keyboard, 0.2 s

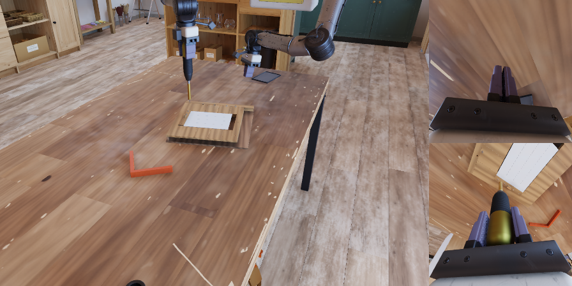R -102 373 1281, 1 100 0, 54 -1 -84, 36. L 162 568 1603, -15 99 -7, -43 0 90, 2. Base. Camera 650, 0 51 86, 100 0 0

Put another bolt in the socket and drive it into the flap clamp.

R> x35 L> z2 B 43 -1 0.0
